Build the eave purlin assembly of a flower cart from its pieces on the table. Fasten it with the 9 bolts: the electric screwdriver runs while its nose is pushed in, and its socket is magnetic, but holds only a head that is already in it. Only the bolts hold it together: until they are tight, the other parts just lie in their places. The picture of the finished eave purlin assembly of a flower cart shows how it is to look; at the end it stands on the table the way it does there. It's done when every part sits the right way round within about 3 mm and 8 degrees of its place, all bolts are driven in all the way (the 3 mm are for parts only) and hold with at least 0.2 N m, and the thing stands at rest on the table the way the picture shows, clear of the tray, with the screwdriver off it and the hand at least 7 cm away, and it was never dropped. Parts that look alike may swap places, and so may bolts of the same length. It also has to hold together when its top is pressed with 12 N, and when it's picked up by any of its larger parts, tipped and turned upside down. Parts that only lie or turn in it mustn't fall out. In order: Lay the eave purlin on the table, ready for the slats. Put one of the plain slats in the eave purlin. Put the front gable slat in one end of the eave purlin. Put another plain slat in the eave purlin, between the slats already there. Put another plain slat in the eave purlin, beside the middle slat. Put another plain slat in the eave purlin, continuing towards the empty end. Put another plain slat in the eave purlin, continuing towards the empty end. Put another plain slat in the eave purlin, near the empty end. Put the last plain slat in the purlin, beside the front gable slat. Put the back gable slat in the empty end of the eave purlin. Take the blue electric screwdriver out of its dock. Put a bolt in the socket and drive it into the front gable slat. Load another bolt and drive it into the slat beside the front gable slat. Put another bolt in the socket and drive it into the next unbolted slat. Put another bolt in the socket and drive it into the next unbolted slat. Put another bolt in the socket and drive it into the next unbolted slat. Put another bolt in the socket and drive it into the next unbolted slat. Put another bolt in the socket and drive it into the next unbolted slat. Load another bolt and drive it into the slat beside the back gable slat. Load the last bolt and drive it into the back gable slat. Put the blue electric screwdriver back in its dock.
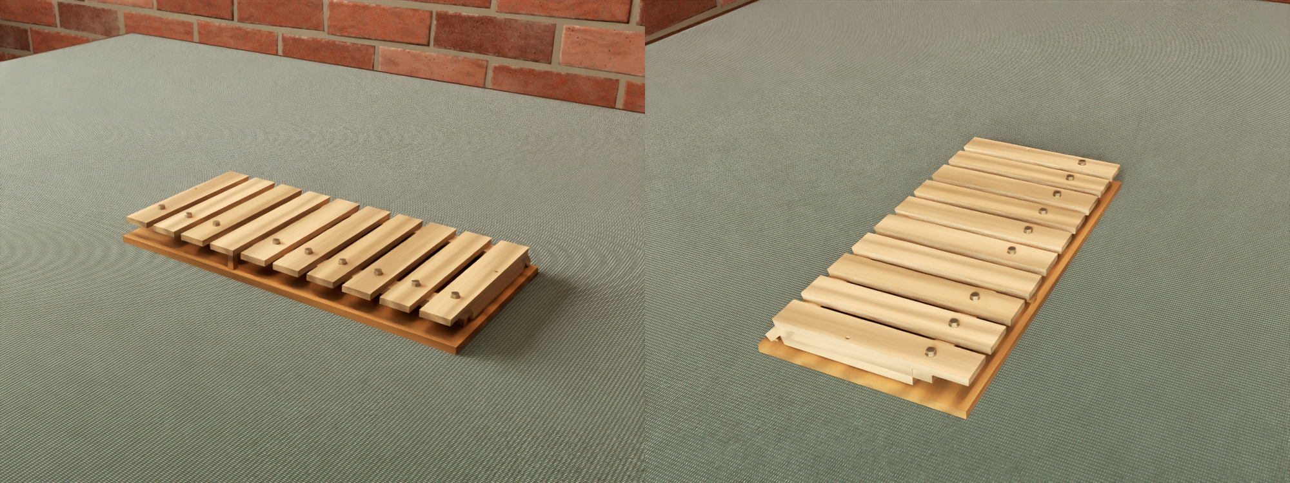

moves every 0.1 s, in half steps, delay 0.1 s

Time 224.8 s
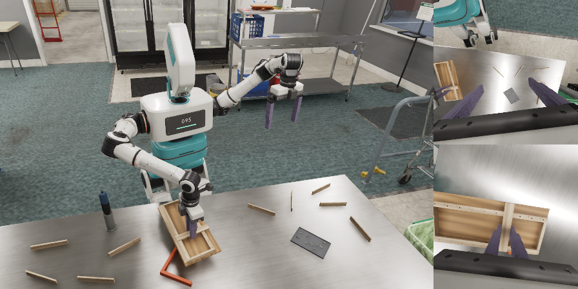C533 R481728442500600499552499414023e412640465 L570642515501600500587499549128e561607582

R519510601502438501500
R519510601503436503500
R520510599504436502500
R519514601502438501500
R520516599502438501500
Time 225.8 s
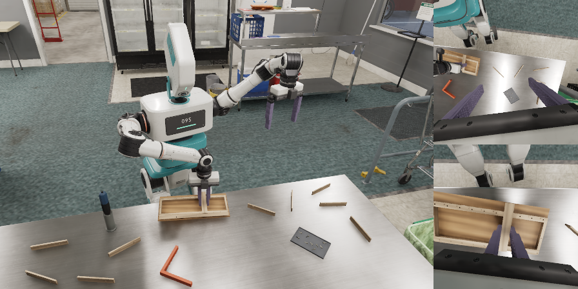C533 R491740493500600500599500514023e426641468 L570642515501600500587499549128e561607582

R504544523502484501500
R501534509
R499526502
R500516500
R500508500
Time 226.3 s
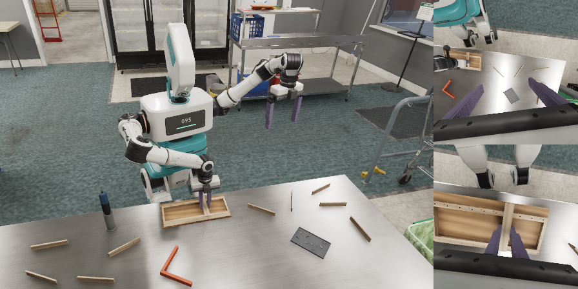C533 R491750498500600501597500524023e431647468 L570642515501600500587499549128e561607583

R500502500498500499500
hold
R501500498
hold
R501502498500500500517
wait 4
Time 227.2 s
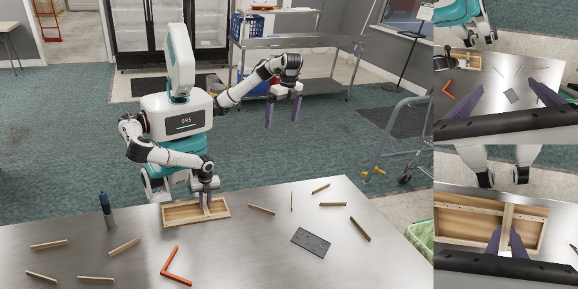C533 R492751498500600500597500524027e432648468 L570642515501600500587499549128e561607583

hold
hold
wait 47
R500496500
R498490499
R493480495500504500500
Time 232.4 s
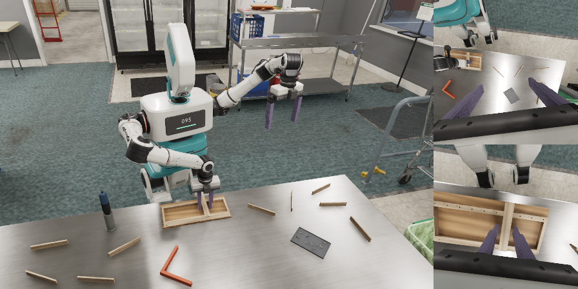C533 R492750498500600500597500524040e432648468 L570642515501600500587499549128e561607583

R484472487500508500500
R472466473500516500500
R458464459500524500500e442470489
R445466450500530500500
R435472441500536500500
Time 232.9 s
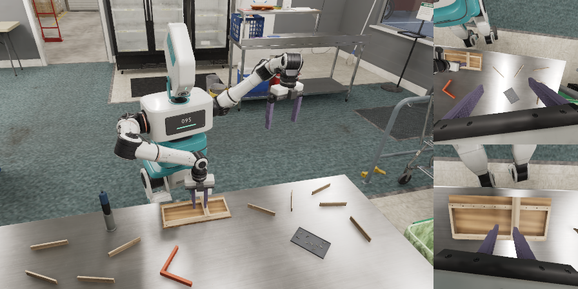C533 R486743492501600500599499513040e422642467 L570642515501600500587499549128e561607583

R431476437500540500503
R429480435501540503500
R428484434501540503496e416490505
R427488431500540500500
R426492433500540500490
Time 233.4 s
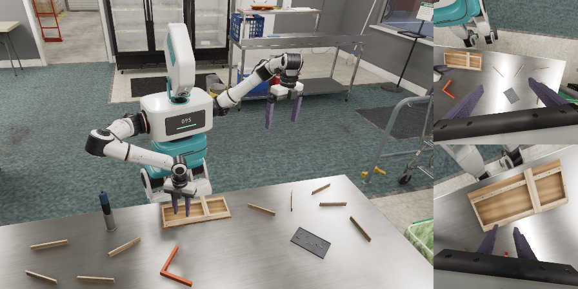C533 R465736473501600500596499472043e398639465 L570642515501600500587499549128e561607582

R426494433499540502500
R427492431499538502500
R428492432499538502500e433522516
R428494432499540502497e436532515
R428494432499540502507
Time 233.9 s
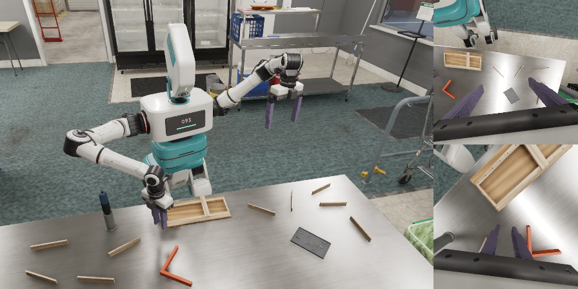C533 R445734454501600500579499439030e376642469 L570642515501600500587499549128e561607582

R427494431499540502500
R426496433499540502500
R427496431500540500500
R425494430500540500500
R426496433497538501500
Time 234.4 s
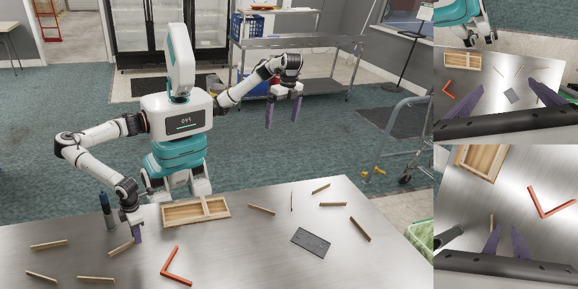C533 R424732435501600501550500413030e363648474 L570642515501600500587499549128e561607583

R426500433497538501500
R426506433499540502500
R428510434499540502500
R431516437499538502500
R439522443497534501500
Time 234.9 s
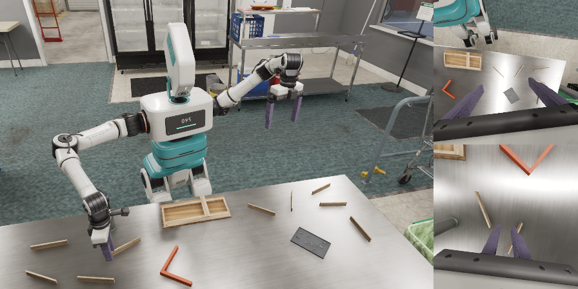C533 R405733418500600500518500402030e359651476 L570642515501600500587499549128e561607583

R451526452497528501500
R466528467498518499500
R480526479500510500500
R491522490499506502500
R499516497
